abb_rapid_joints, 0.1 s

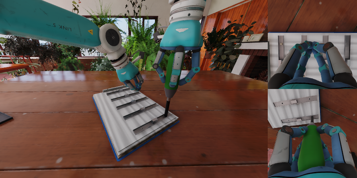R joints 87 71 -74 136 -83 83 38, 328 -224 141, 1 -1 -100, -71 -71 0, 26, tips 0 -20 122, 20 0 122, 0 19 122, -21 0 122. L joints 91 3 -82 57 -83 48 -59, 483 -195 58, 7 -52 -85, -62 -69 37, 0, tips 0 5 122, 4 0 123, 0 -6 124, -4 0 124. Torso joints 358. Base. Head -24 25. Camera 162 -37 221, 83 -36 -42, -40 -92 0
T_ROB_R: MoveAbsJ [86.8,71.3,-73.9,136.3,-83.3,83.3,38.3], vmax, fine, tool0;
T_ROB_R: g_MoveTo 26.3;
T_ROB_R: Set_thumb [0.0,-20.5,121.9];
T_ROB_R: Set_index [20.2,0.0,122.0];
T_ROB_R: Set_middle [0.0,19.3,122.4];
T_ROB_R: Set_ring [-20.7,0.0,121.9];
T_ROB_L: MoveAbsJ [91.1,3.1,-82.4,56.7,-83.1,48.3,-59.4], vmax, fine, tool0;
T_ROB_L: g_MoveTo 0.0;
T_ROB_L: Set_thumb [0.0,5.4,122.5];
T_ROB_L: Set_index [4.4,0.0,123.5];
T_ROB_L: Set_middle [0.0,-5.6,124.1];
T_ROB_L: Set_ring [-4.3,0.0,123.7];
Set_torso [357.7];
Set_base [0.0,0.0,0.0];
Set_head [-23.8,25.0];

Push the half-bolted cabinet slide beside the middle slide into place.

T_ROB_R: MoveAbsJ [86.6,71.3,-74.0,136.3,-83.4,83.1,38.2], vmax, fine, tool0;
T_ROB_R: g_MoveTo 11.5;
T_ROB_R: Set_thumb [1.0,10.4,100.9];
T_ROB_R: Set_index [-19.8,-5.0,88.0];
T_ROB_R: Set_middle [2.0,-18.8,92.4];
T_ROB_R: Set_ring [18.3,-5.0,89.0];
T_ROB_L: MoveAbsJ [91.0,2.7,-82.4,56.1,-83.1,48.2,-59.7], vmax, fine, tool0;
T_ROB_L: Set_thumb [0.0,-24.5,95.3];
T_ROB_L: Set_index [-36.1,0.0,76.8];
T_ROB_L: Set_middle [0.0,37.0,75.9];
T_ROB_L: Set_ring [36.4,0.0,76.4];
Set_head [-23.9,25.0];
